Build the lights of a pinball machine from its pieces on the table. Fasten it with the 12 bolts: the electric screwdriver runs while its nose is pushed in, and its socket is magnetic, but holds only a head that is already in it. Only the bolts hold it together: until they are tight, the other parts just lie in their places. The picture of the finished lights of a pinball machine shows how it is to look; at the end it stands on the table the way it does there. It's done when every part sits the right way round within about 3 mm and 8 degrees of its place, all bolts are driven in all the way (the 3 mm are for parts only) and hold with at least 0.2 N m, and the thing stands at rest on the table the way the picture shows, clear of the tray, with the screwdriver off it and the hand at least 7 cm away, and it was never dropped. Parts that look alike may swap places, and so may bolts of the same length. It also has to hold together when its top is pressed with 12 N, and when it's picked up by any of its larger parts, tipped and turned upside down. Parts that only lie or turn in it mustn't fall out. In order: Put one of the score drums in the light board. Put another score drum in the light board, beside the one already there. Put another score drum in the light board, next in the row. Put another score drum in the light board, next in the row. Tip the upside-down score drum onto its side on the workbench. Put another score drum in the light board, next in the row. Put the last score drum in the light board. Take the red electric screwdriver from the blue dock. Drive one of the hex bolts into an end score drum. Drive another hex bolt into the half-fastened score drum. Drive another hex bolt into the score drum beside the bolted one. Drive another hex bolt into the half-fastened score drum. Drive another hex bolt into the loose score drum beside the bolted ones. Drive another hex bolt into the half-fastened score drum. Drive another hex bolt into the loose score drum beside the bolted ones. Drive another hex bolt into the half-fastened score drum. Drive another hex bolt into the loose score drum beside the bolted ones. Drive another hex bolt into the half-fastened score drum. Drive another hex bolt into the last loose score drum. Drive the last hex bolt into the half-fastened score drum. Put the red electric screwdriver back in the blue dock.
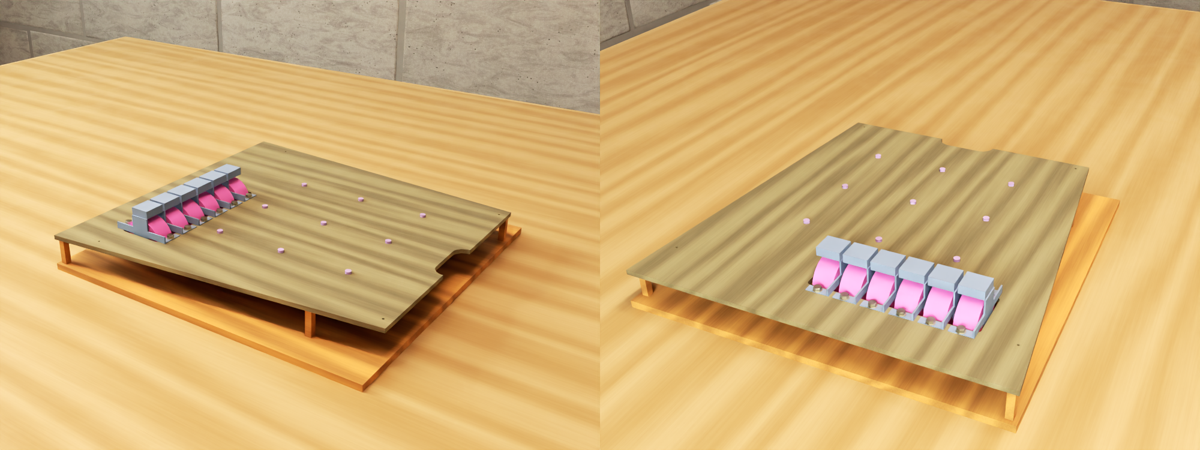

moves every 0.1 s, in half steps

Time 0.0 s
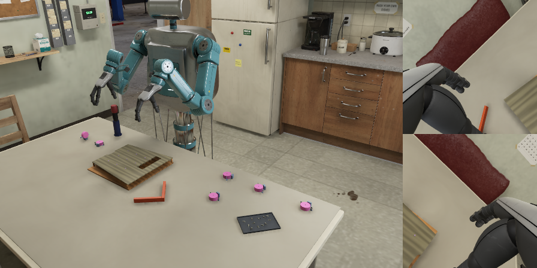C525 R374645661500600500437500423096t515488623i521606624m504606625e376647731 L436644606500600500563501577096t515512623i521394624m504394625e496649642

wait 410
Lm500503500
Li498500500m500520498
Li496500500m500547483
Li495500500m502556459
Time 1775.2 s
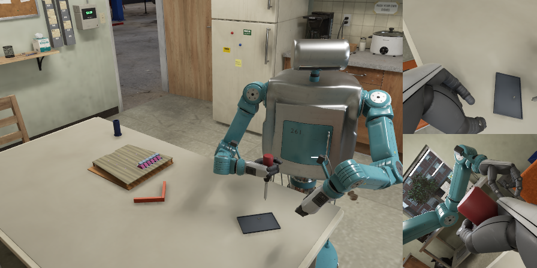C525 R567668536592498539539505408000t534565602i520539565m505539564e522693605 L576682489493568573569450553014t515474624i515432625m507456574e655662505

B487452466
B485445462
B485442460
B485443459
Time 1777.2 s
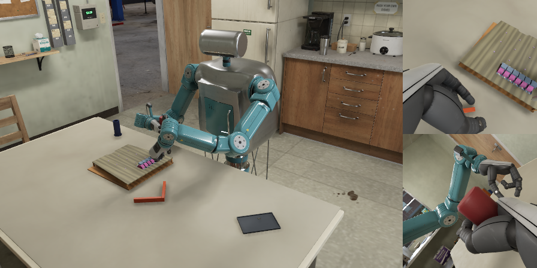C525 R463668629600498494494505400000t534565602i520539566m505539565e455693711 L452682583526568569585449517014t515474624i515432625m507456574e530662563

B500469479
B500481488
hold
hold
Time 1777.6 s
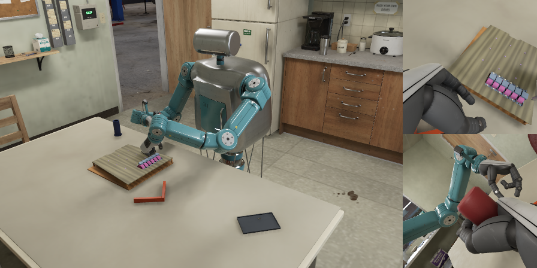C525 R457668636600498491491505400000t534565602i520539566m505539565e450693722 L444682591529568568585450515014t515474624i515432625m507456574e518662571

Ri502509492
hold
hold
hold
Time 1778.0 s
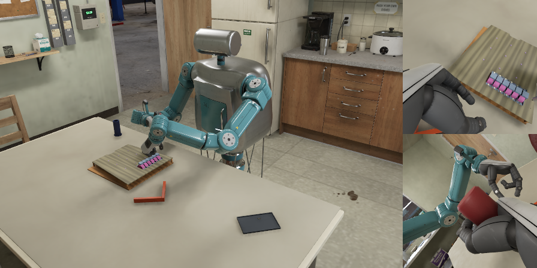C525 R458668636600498491492505400000t534565602i521539566m505539565e450693721 L445682591528568568585450515014t515474624i515432625m507456574e519662570

hold
Ri501509492m501508492
hold
hold
hold
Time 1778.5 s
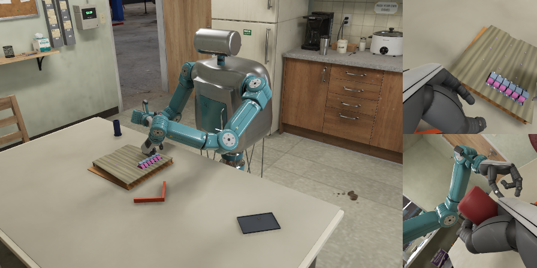C525 R458668636600498491492505400000t534565602i520539566m506539565e450693721 L445682591528568568585450515014t515474624i515432625m507456574e519662570

hold
hold
Rm500508492
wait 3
Rm499508492
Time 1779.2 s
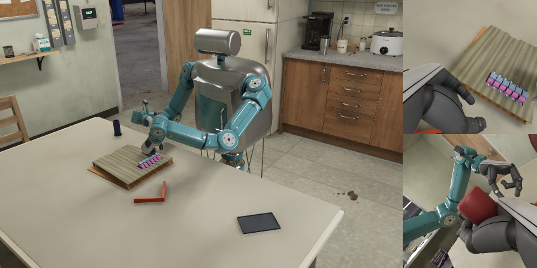C525 R458668636600498491492505400000t534565602i520539566m506539565e450693721 L445682591528568568585450515014t515474624i515432625m507456574e519662570

hold
hold
Ri501509492
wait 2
Rm501508492
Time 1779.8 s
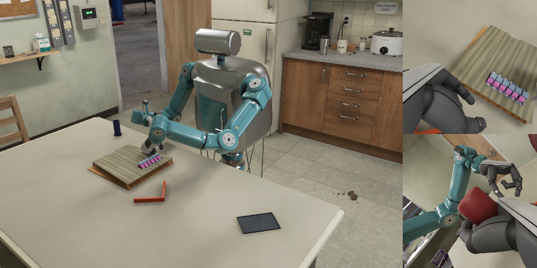C525 R458668636600498491492505400000t534565602i520539566m505539565e450693721 L445682591528568568585450515014t515474624i515432625m507456574e519662570

Ri501509492
hold
hold
hold
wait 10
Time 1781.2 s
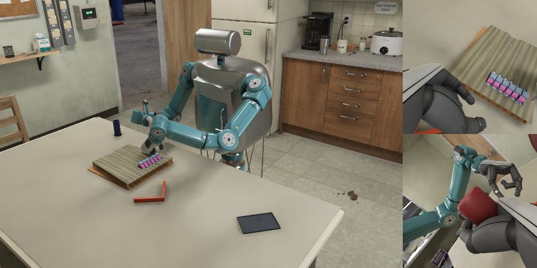C525 R458668636600498491492505400000t534565602i520539566m506539565e450693721 L445682591528568568585450515014t515474624i515432625m507456574e519662570

hold
hold
Rm500508492
hold
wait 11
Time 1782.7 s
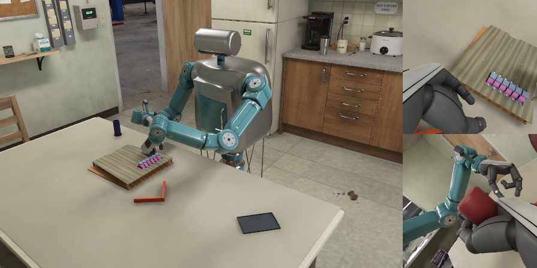C525 R458668636600498491492505400000t534565602i520539566m505539565e450693721 L445682591528568568585450515014t515474624i515432625m507456574e519662570

hold
hold
hold
hold
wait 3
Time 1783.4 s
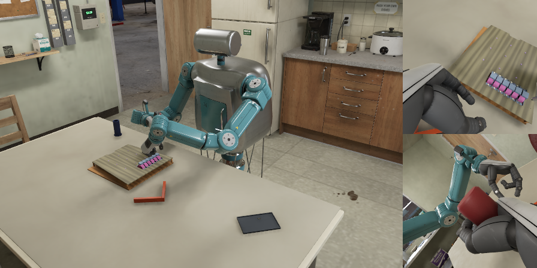C525 R458668636600498491492505400000t534565602i520539566m505539565e450693721 L445682591528568568585450515014t515474624i515432625m507456574e519662570

Ri502509492
hold
hold
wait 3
Ri501509492
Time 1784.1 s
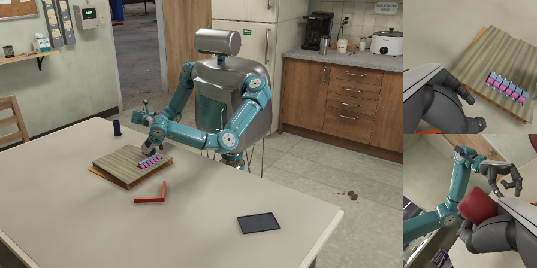C525 R458668636600498491492505400000t534565602i521539566m506539565e450693721 L445682591528568568585450515014t515474624i515432625m507456574e519662570

hold
hold
R500500500m499508492
R498516498
R495534495500498500500
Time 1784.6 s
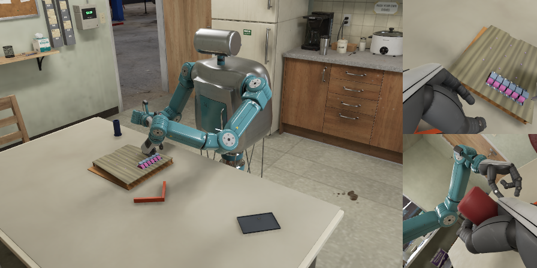C525 R457669636600498491491505400000t534565602i520539566m505539565e450693721 L445682591528568568585450515014t515474624i515432625m507456574e519662570

R495544493i501509492
R497544492
R499534496m501508492
R500520500502500502500
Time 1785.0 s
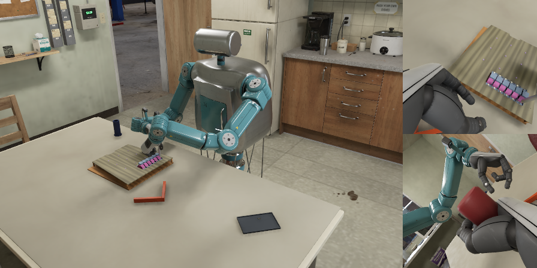C525 R457678635600497492492505400000t534565602i520539565m505539565e452694720 L445682591528568568585450515014t515474624i515432625m507456574e519662570

R500510500
R500506500500500502500
R502504500
hold
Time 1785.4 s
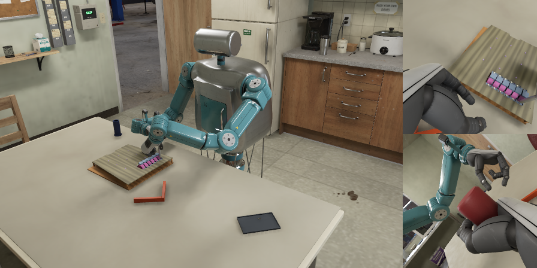C525 R457680635600498492492505400000t534565602i520539565m505539565e452694720 L445682591528568568585450515014t515474624i515432625m507456574e519662570

hold
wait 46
R500500500
R500502500
R502504500
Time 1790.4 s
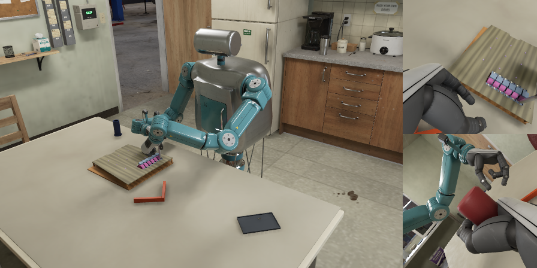C525 R457681635600498492492505400000t534565602i520539565m505539565e452694720 L445682591528568568585450515014t515474624i515432625m507456574e519662570

hold
R500502500
R498502500
hold
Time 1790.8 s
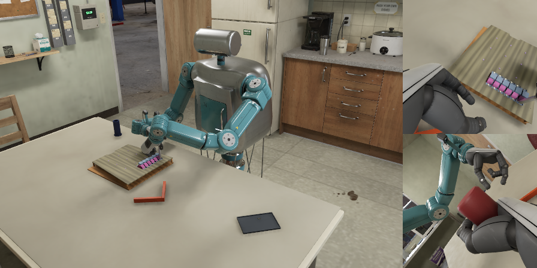C525 R457681635600498492492506400000t534565602i520539565m505539565e453694720 L445682591528568568585450515014t515474624i515432625m507456574e519662570

R500502500
hold
hold
R498500500
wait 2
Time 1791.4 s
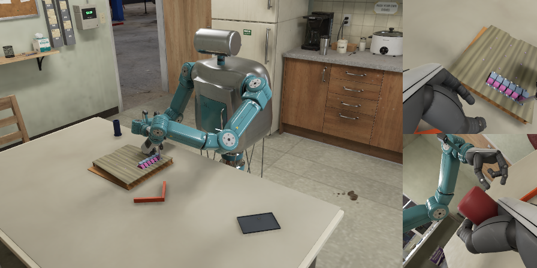C525 R457681635600498492492505400000t534565602i520539565m505539565e452694720 L445682591528568568585450515014t515474624i515432625m507456574e519662570

hold
hold
hold
hold
hold
hold
hold
hold
hold
hold
Rm499508492
hold
hold
hold
hold
Rm501508492
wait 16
R502500500
hold
R502500502
R504500501
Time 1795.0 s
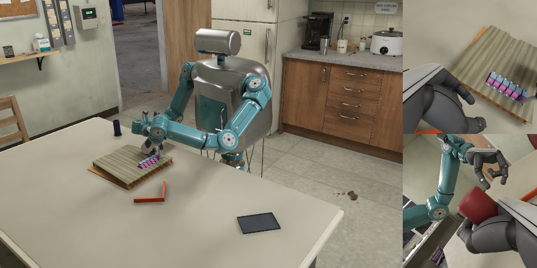C525 R457682635600498492492505400000t534565602i520539565m506539565e453694720 L445682591528568568585450515014t515474624i515432625m507456574e519662570

hold
Rm500508493
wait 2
R500498500
R500498498
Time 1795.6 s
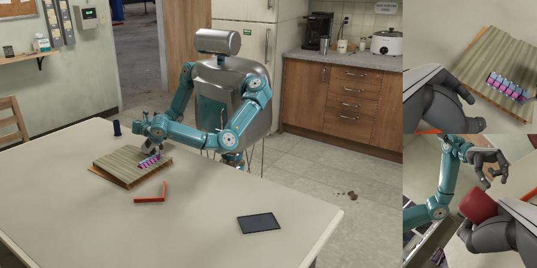C525 R457682635600498492492506400000t534565602i520539566m505539565e453694720 L445682591528568568585450515014t515474624i515432625m507456574e519662570

hold
R500498498
hold
R498498500
hold
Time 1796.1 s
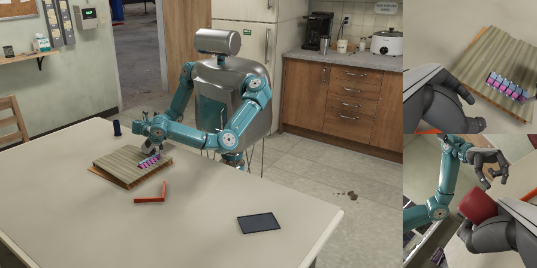C525 R457681634600498492492506400000t534565602i520539566m505539565e453694720 L445682591528568568585450515014t515474624i515432625m507456574e519662570

R498500500
R498500500
R498500500m500508492
hold
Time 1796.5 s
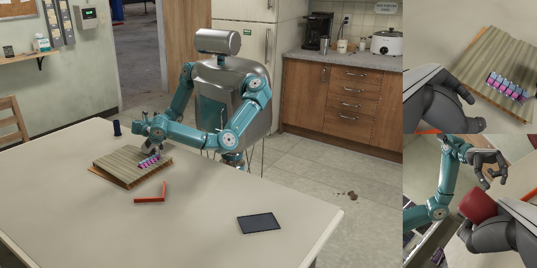C525 R457682634600498492492506400000t534565602i520539566m505539565e452694720 L445682591528568568585450515014t515474624i515432625m507456574e519662570

R500500500
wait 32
Rm500507492
hold
hold
hold
hold
hold
hold
hold
hold
hold
Rm501508492
hold
hold
R500500502
hold
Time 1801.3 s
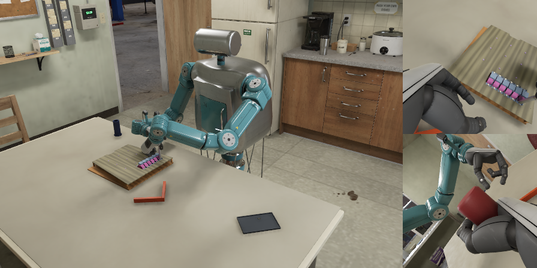C525 R457682634600498492492505400000t534565602i520539565m506539565e453694720 L445682591528568568585450515014t515474624i515432625m507456574e519662570

R500502500
R500502500
R500502500m500508492
hold
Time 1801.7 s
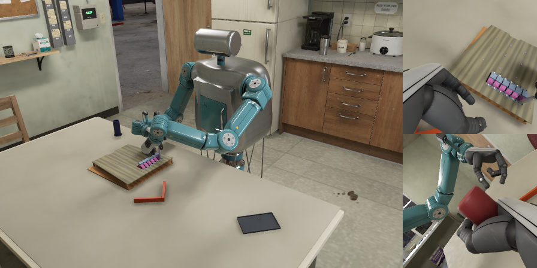C525 R457682635600498492492505400000t534565602i520539565m506539565e453694720 L445682591528568568585450515014t515474624i515432625m507456574e519662570

R500502502
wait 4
Rm499508492
hold
hold
hold
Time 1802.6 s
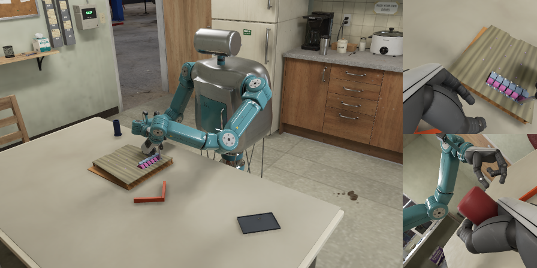C525 R457683635600498492492505400000t534565602i520539565m506539565e453694720 L445682591528568568585450515014t515474624i515432625m507456574e519662570

hold
hold
Rm501508492
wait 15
R500500498m500508492
R502500498
R504500497i500509492
hold
hold
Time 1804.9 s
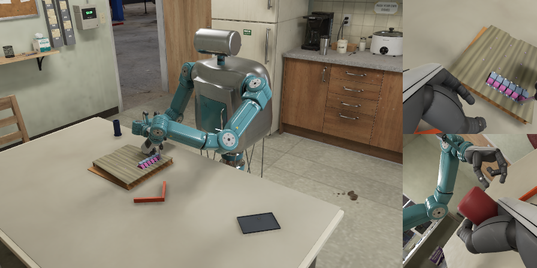C525 R457683634600498492492506400000t534565602i520539566m505539565e453694720 L445682591528568568585450515014t515474624i515432625m507456574e519662570

R498500500
Ri501509492
R498500502
Ri502509492
Rm500508493
hold
hold
hold
hold
hold
hold
hold
hold
hold
Rm500508492
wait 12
Rm500507492
R502502500
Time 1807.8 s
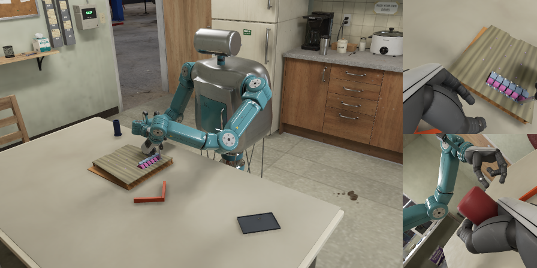C525 R457683635600498492492505400000t534565602i520539565m505539565e453694720 L445682591528568568585450515014t515474624i515432625m507456574e519662570

hold
R502504500
R500506500
hold
hold
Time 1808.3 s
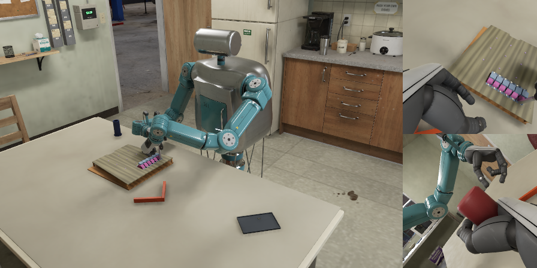C525 R457683635600499492492505400000t534565602i520539565m505539565e453694720 L445682591528568568585450515014t515474624i515432625m507456574e519662570

R500504500
hold
R500506500
hold
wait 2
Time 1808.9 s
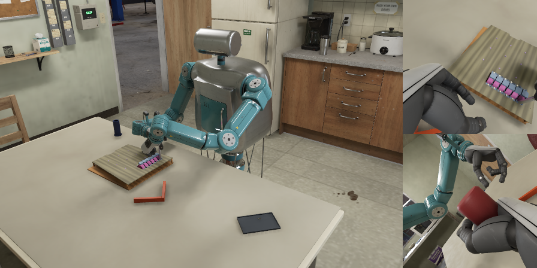C525 R457683635600499492492505400000t534565602i520539565m505539565e453694720 L445682591528568568585450515014t515474624i515432625m507456574e519662570

R500506500
hold
hold
hold
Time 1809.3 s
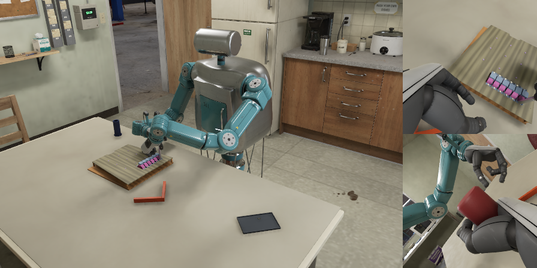C525 R457684635600499492492505400000t534565602i520539565m505539565e453694720 L445682591528568568585450515014t515474624i515432625m507456574e519662570

R500506500
hold
hold
hold
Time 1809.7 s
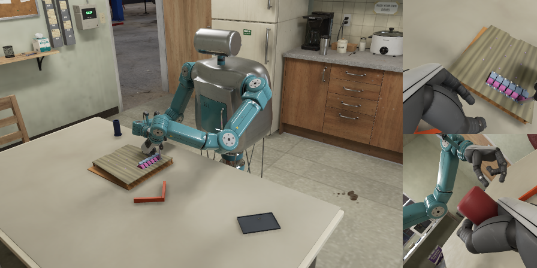C525 R457684635600499492492505400000t534565602i520539565m505539565e453694720 L445682591528568568585450515014t515474624i515432625m507456574e519662570

hold
R500506500
hold
hold
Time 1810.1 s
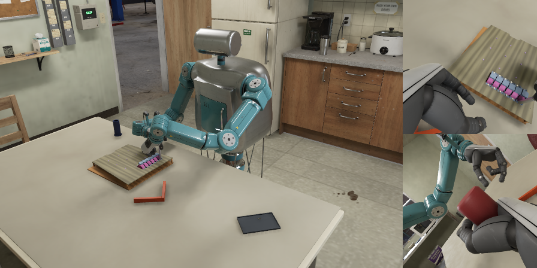C525 R457684635600499492492505400000t534565602i520539565m505539565e453694720 L445682591528568568585450515014t515474624i515432625m507456574e519662570

R500506500
hold
R498508500
hold
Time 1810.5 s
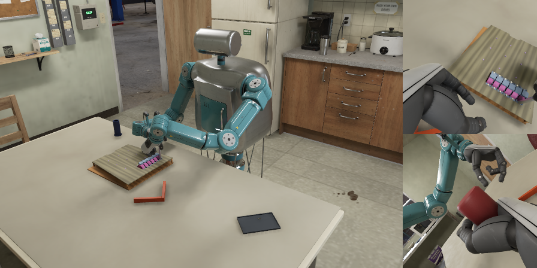C525 R457684635600499492492505400000t534565602i520539565m505539565e453694720 L445681591528568568585450515014t515474624i515432625m507456574e519662570

hold
R500506500
Rm501508492
hold
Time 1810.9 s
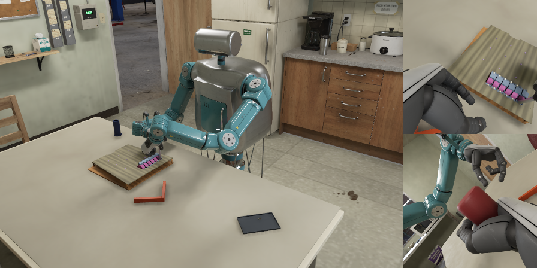C525 R457684635600499492492505400000t534565602i520539565m506539565e453694720 L445682591528568568585450515014t515474624i515432625m507456574e519662570

hold
hold
Ri500509493m500508492
hold
